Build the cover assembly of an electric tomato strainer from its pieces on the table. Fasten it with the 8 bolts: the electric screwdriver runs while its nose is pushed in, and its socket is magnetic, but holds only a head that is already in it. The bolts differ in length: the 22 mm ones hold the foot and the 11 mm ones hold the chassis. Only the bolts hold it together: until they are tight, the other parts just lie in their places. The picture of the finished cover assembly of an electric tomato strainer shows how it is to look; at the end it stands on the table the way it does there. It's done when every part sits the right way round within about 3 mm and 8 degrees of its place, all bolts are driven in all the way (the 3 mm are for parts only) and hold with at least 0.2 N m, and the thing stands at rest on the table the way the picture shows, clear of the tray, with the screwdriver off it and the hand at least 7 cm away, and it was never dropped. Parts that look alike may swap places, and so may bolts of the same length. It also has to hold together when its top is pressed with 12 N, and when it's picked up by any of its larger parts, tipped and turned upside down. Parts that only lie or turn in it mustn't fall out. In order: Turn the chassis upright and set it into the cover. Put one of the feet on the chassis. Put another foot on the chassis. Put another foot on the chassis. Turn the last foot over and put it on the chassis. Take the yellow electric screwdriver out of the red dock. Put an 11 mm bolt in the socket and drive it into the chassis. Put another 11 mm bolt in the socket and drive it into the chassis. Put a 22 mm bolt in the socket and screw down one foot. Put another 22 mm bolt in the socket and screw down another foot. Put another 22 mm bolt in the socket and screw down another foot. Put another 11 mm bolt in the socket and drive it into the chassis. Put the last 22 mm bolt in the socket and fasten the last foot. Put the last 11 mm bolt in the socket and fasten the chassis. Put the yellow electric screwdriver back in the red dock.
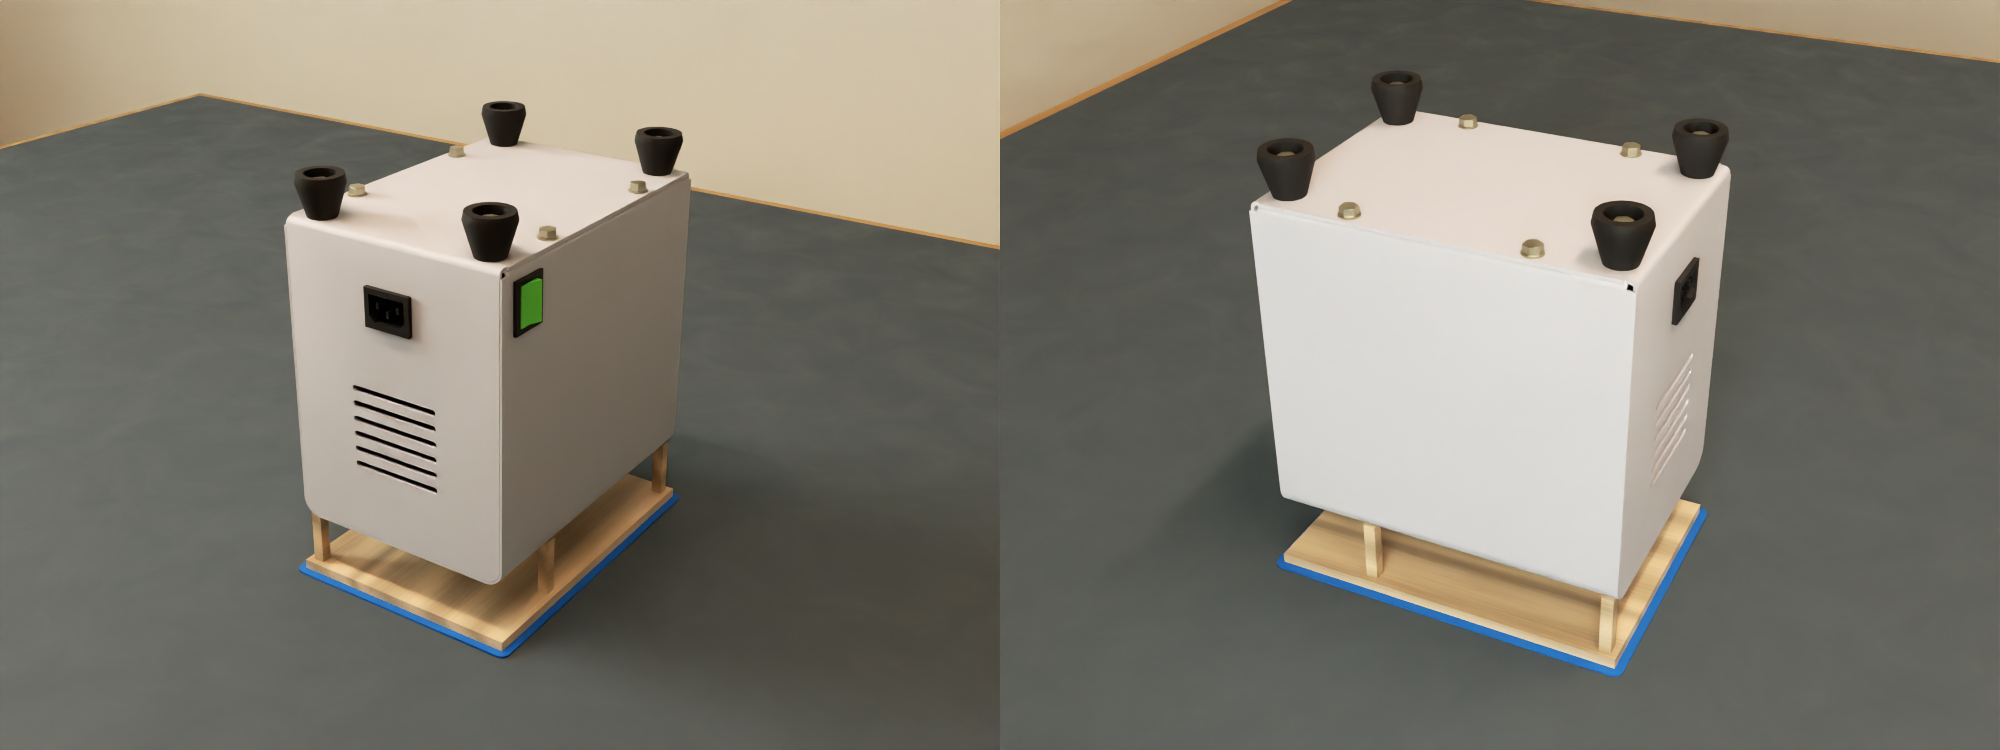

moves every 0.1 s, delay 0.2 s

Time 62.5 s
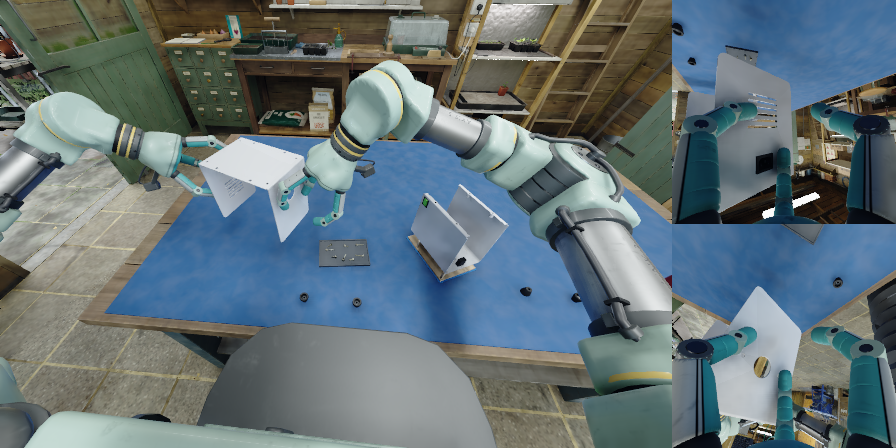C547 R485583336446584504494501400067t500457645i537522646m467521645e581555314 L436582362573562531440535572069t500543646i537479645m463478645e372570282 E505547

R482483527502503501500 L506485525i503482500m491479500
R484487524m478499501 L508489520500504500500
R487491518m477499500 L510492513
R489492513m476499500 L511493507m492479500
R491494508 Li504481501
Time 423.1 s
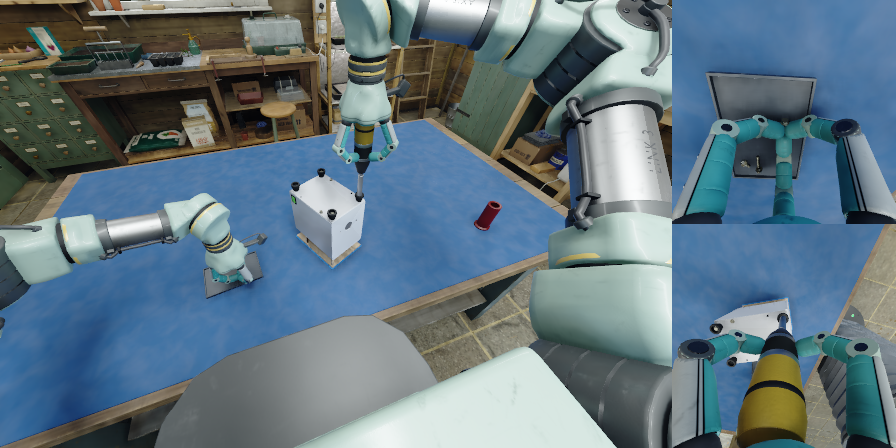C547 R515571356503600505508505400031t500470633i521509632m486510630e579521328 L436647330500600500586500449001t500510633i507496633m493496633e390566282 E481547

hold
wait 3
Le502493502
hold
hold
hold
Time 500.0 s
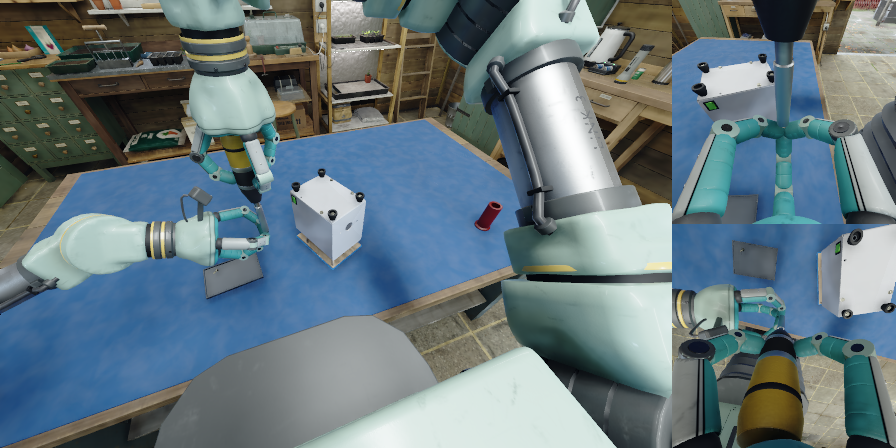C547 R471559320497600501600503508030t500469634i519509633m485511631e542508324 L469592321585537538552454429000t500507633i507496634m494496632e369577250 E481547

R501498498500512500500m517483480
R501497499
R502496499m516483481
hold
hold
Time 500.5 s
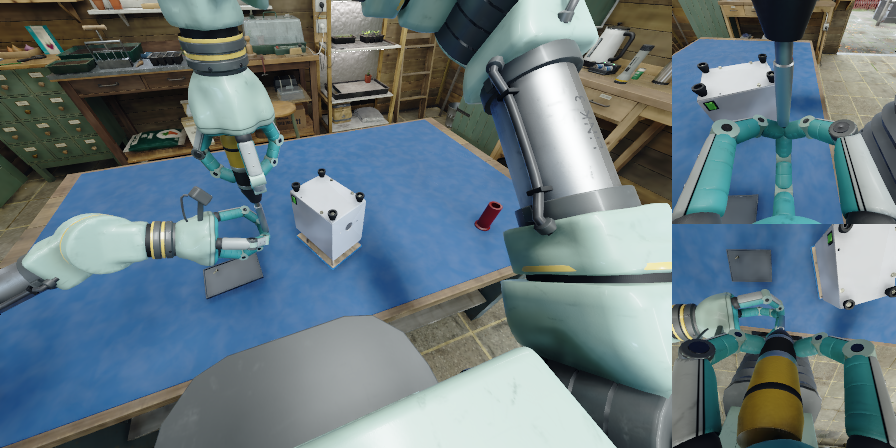C547 R471559320498600501600502494030t500469634i519509633m485511631e542508324 L469592321585537538552454429000t500508633i507496634m495496632e369577250 E481547

Lt500488490
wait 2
R501498499
hold
R501497499
R501495499
R503491499500498501500
R505488501500496501500
R509486503500493501500
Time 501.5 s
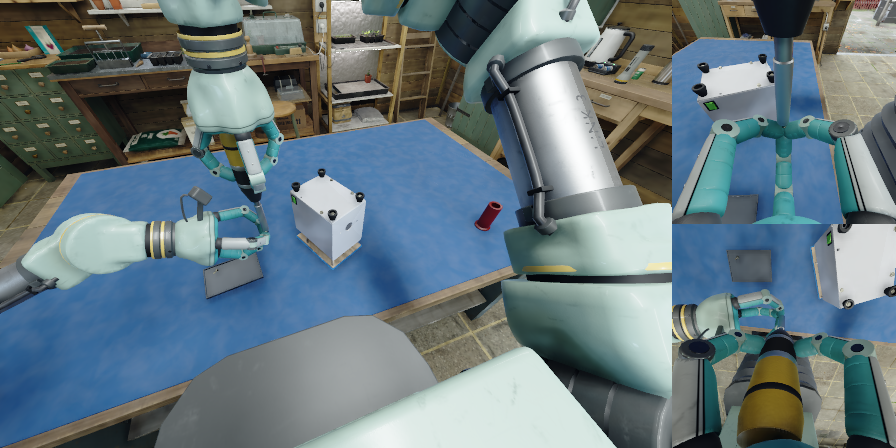C547 R471559320498600501600502493030t500469634i519509633m485511631e542508324 L469592321585537538552454429000t500508633i507496634m495496632e369577250 E481547

R512485505500490500500
R512487505500491500500 L502499499
R510490503500493500500
hold
R504496500
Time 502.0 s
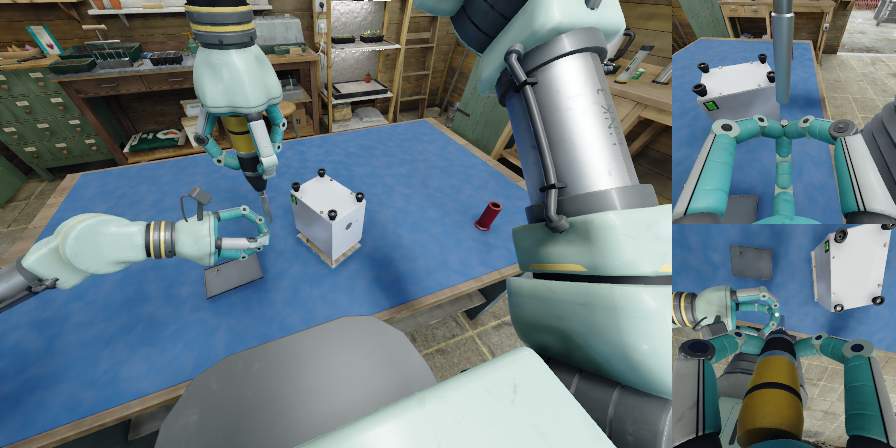C547 R474554322497600501600503504030t500469634i519509633m485511631e545505323 L469592321585537538552454429000t500508633i507496634m495496632e369577250 E481547

R502498499501499500500
hold
R501498499
hold
hold
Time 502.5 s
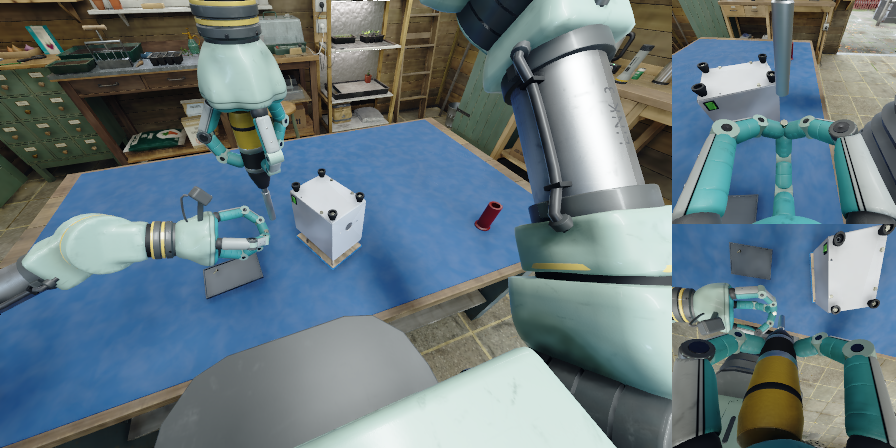C547 R475553322497600501600503507030t500469634i519509633m485511631e546505322 L469592321585537538552454429000t500508633i507496634m495496632e369577250 E481547

Lm511505493
hold
Li486512485
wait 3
Lm510505493
Ri489492493
hold
hold
Rm517483480
hold
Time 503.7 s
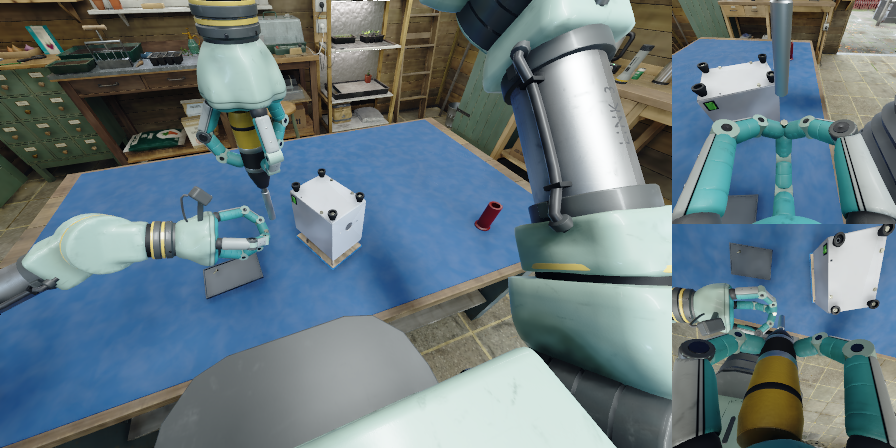C547 R475553322497600502600503507030t500469634i519509633m485511631e546505322 L469592321585537538552454429000t500508633i507496634m495496632e369577250 E481547

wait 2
R500499498
R498502497
R494506496
R491510494
R491512494
R494511495
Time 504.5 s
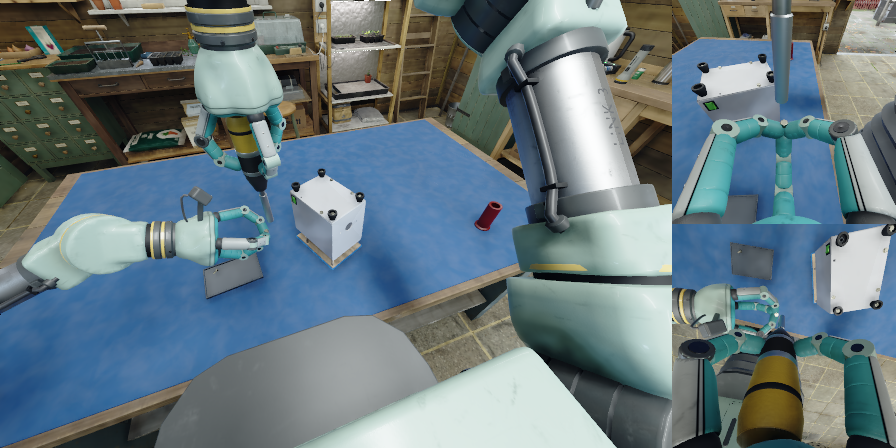C547 R473555322497600502600503507030t500469634i519509633m485511631e545505323 L469592321585537538552454429000t500508633i507496634m495496632e369577250 E481547

R497508496
R500505497 L502498499
R501501498500506501500
R501499498500513500500m516483481
R501499498500520500500
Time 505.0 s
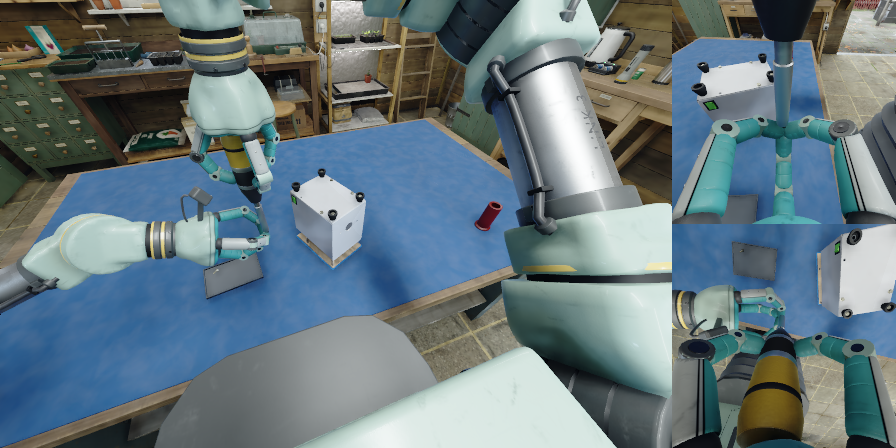C547 R471560320497600502600503507031t500469634i519509633m485511631e542508324 L469592321585538538552453429000t500507633i507496634m495496632e369577250 E481547

R501499498500523500500
R501499498500524501500
R501499497500524501500
R501499497500523501500
R501500497500523500500
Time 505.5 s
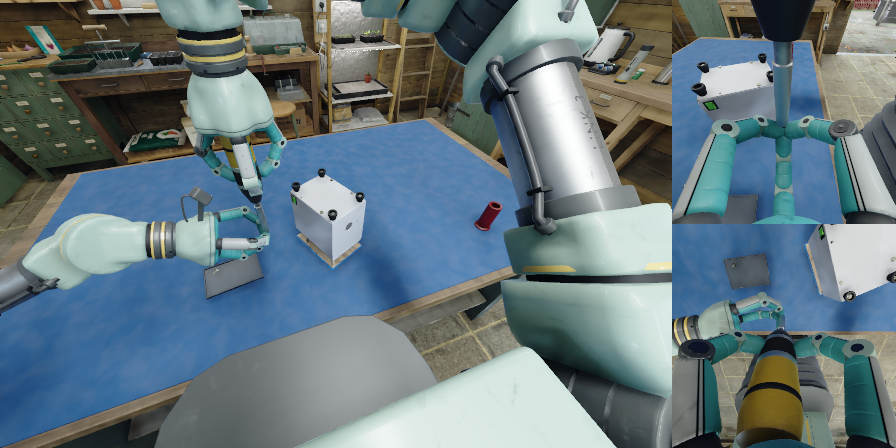C547 R471559320498600502597503478031t500469634i519509633m485511631e542508324 L469592321585537538552453429000t500507633i507496634m495496632e369577250 E481547

R500500498500523500500
R500500498500524500500
R500500498500524500500
R500500498500524500500
R500499498500524500500i488493493
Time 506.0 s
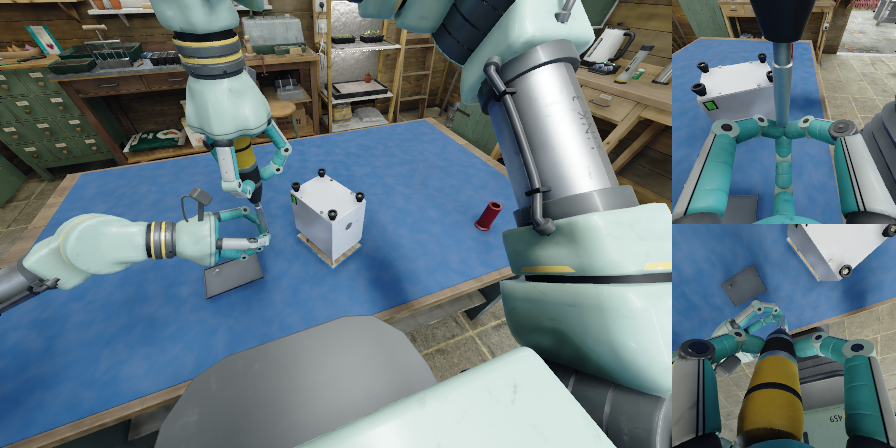C547 R470560319498600503584503446030t500469634i519509633m485511631e541508324 L469592321585537538552454429000t500507633i507496634m495496632e369577250 E481547

R500499498500524500500
R500499498500523500500
R500499498500523500500
R500500499500523501500 Lm510505494
R500500499500524501500
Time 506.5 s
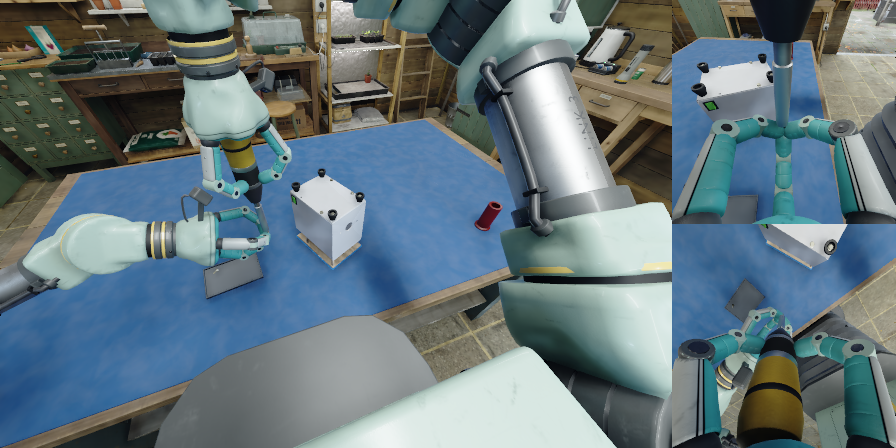C547 R470560319499600504561503421031t500469634i519509633m485511631e540508324 L469592321585537538552454429000t500507633i507496634m495496632e369577250 E481547

R500500499500524500500e495507503
R500499499500524500500 Lt500489491i486508487m512507489
R499499499500524500500
R500499499500524500500
R500499499500523500500
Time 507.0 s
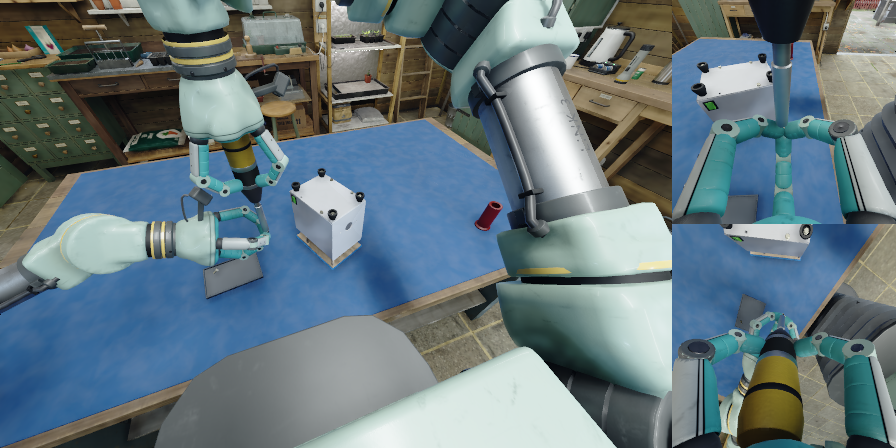C547 R469560319500600504530503405030t500469634i519509633m485511631e538509324 L469592321585537538552454429000t500507633i507496634m495496632e369577250 E481547

R500499499500523500500
R500499499500514500500
R501499499500501500500
R502499498500490501500
R503499498500485501500
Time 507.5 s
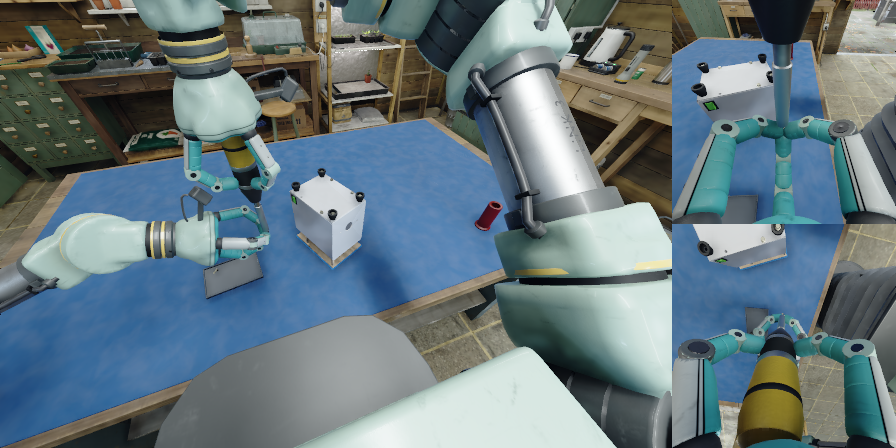C547 R468559319501600503501503400030t500469634i519509633m485511631e537510324 L469592321585537538552454429000t500507633i507496634m495496632e369577250 E481547

R503498498500488501500
R502497499500493500500
hold
hold
hold
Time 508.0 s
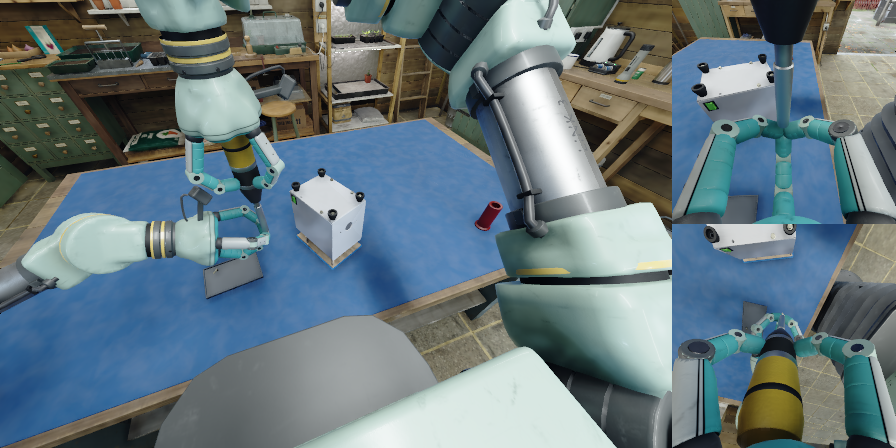C547 R469559318500600503515503401030t500469634i519509633m485511631e538510324 L469592321585537538552454429000t500507633i507496634m495496632e369577250 E481547

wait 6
R502499499
R501500499
R501501500500498500500
R502500500500491500500
R502500500500483500500
R503499499501478501500m516484482
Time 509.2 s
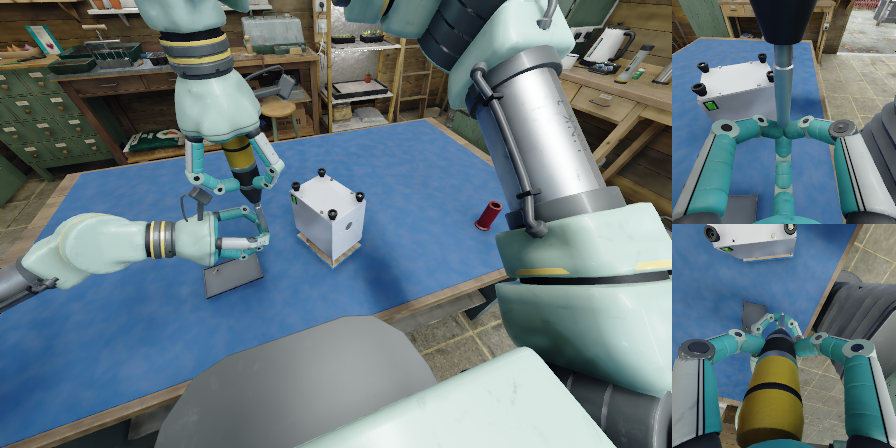C547 R469560318500600503516503401031t500469634i519509633m485511631e538510324 L469592321585537538552453429000t500507633i507496634m495496632e369577250 E481547

R504499499501476501500
R504499499500476501500i488492493 Li486509487
R504499499500476500500
R503500500500477500500
R503500500501477500500
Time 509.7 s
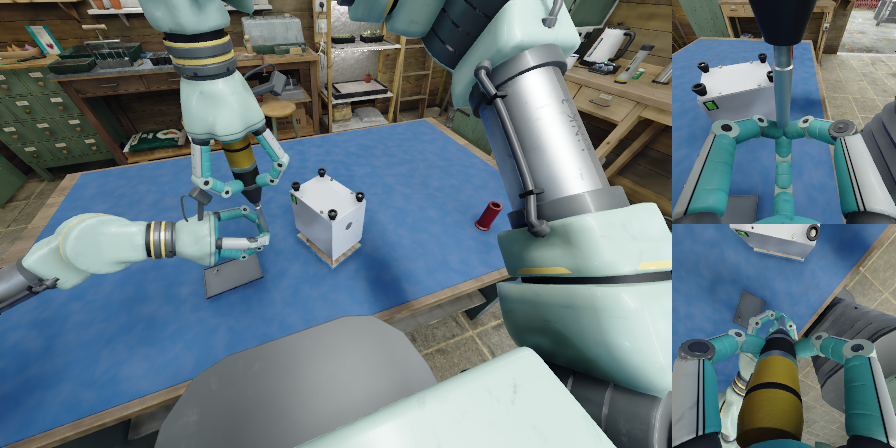C547 R469560319499600503544503410031t500469634i519509633m485511631e539509324 L469592321585537538552454429000t500507633i507495634m494496632e369577250 E481547

R503499500500476500500
R503499500500476500500
R503499500500476501500
R503499500500477501500
R503499500501476501500
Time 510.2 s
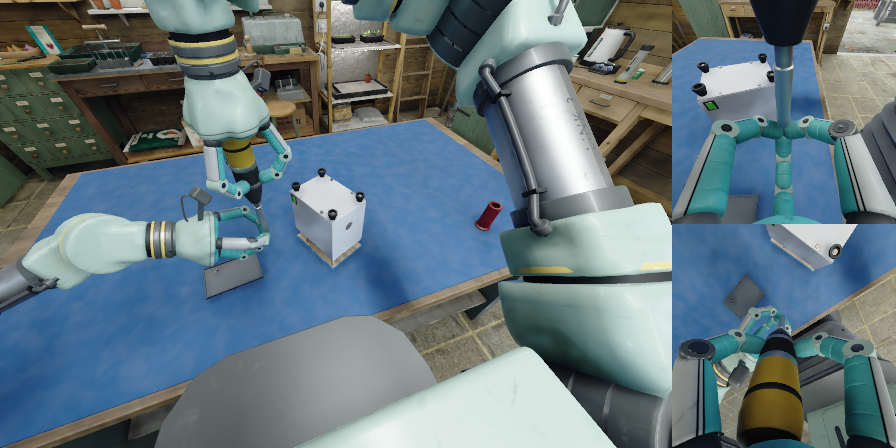C547 R470560319499600503572503430031t500469634i519509633m485511631e540509324 L469592321585537538552454429000t500507633i507495634m494496632e369577250 E481547

R503499501501476500500
R502499501501476500500
R502499501500477500500
R502499500500477501500
R502499500500477501500
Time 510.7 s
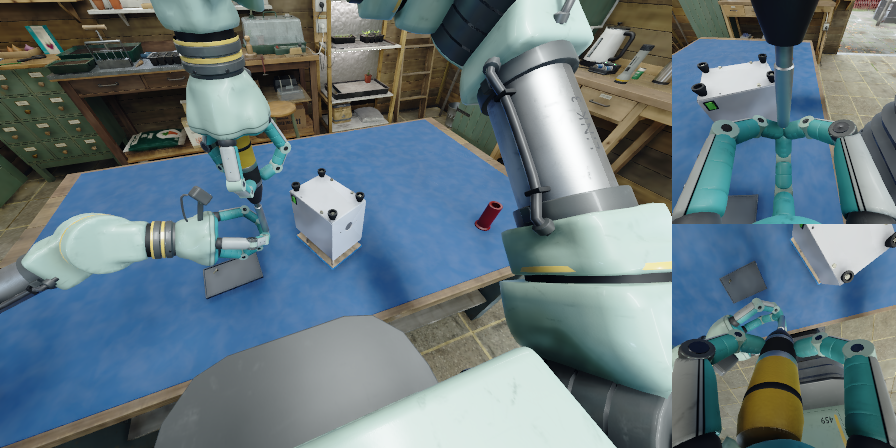C547 R470560319498600503591503459031t500469634i519509633m485511631e541508324 L469592321585537538552454429000t500507633i507495634m494496632e369577250 E481547

R502499500500476501500
R502499501500476501500
R502499501500476501500
R502499500500480501500
R502499499500493500500
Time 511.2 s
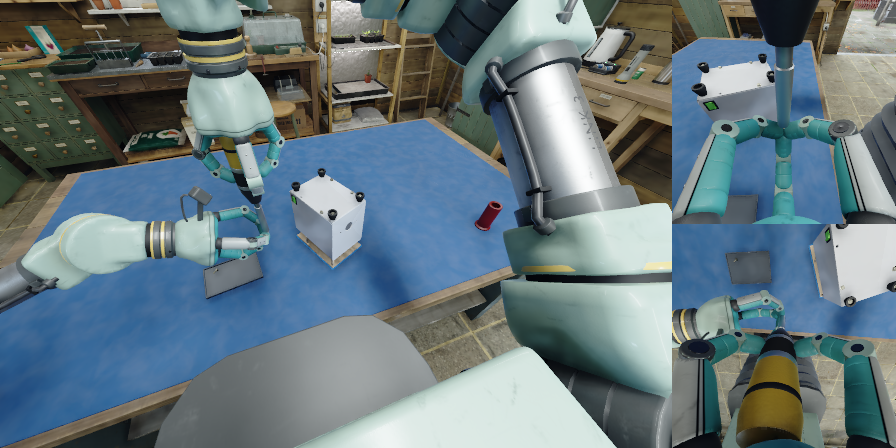C547 R471560320498600502600503493031t500469634i519509633m485511631e542508324 L469592321585537538552454429000t500507633i507495634m494496632e369577250 E481547

R502498499501505500500
R501497499501513500500
R501497499500514501500
R501496499500510501500i488492492 Li485509487
hold
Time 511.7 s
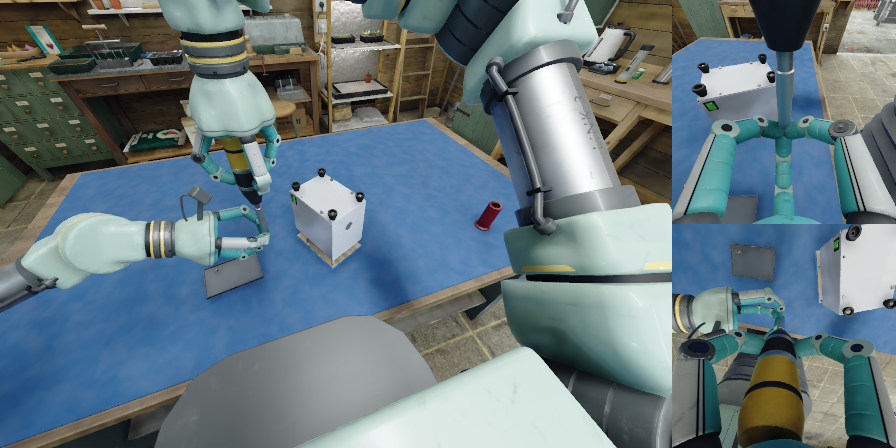C547 R471560320498600502600502502030t500469634i519509634m485511631e542508324 L469592321585537538552454429000t500507633i507496633m494496632e369577250 E481547

R501496499
hold
hold
hold
hold
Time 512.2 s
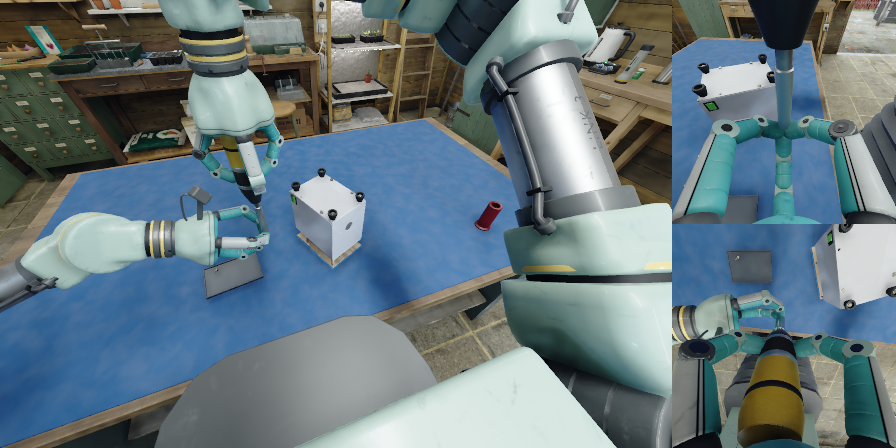C547 R471560320497600501600503493030t500469634i519509634m485511631e542508324 L469592321585537538552454429000t500507633i507496633m494496632e369577250 E481547

hold
Rm516483482
R502497499
R502495499
R503493500501499500500
R504489501501498500500
R507486502500495500500
